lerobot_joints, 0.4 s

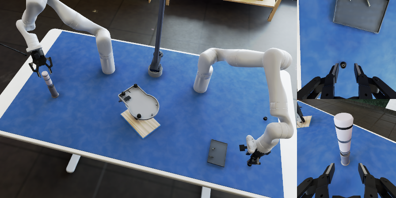R joints -64 44 27 101 -54 86 -21, 313 -647 147, 59 49 -64, 64 -77 0, 58. L joints -52 54 -34 74 27 63 97, 529 640 78, -1 -7 -100, -99 -16 2, 39. Camera 1166 220 1309, -57 -13 -81, -24 97 2
{"right_j1.pos": -64.5, "right_j2.pos": 44.5, "right_j3.pos": 26.5, "right_j4.pos": 101.3, "right_j5.pos": -53.6, "right_j6.pos": 86.3, "right_j7.pos": -21.3, "right_grip.pos": 68, "left_j1.pos": -51.7, "left_j2.pos": 54.0, "left_j3.pos": -33.8, "left_j4.pos": 74.2, "left_j5.pos": 26.9, "left_j6.pos": 62.7, "left_j7.pos": 96.6, "left_grip.pos": 45}

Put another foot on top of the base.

{"right_j1.pos": -64.5, "right_j2.pos": 44.6, "right_j3.pos": 26.5, "right_j4.pos": 101.2, "right_j5.pos": -53.6, "right_j6.pos": 86.4, "right_j7.pos": -21.2, "right_grip.pos": 68, "left_j1.pos": -50.9, "left_j2.pos": 55.0, "left_j3.pos": -31.1, "left_j4.pos": 75.3, "left_j5.pos": 29.8, "left_j6.pos": 57.8, "left_j7.pos": 94.8, "left_grip.pos": 45}
